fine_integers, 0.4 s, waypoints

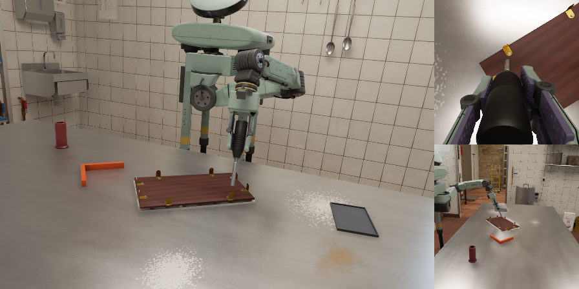R 650 275 149, 41 7 -91, 11 -99 -3, 34. Base. Camera 1494 492 403, -91 -30 -29, -34 94 8
64959,27471,14853,-30194,-1540,-6469,3360,0,0,0

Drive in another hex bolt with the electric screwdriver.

63496,28176,15342,-30352,-6277,-5797,45,0,4,0
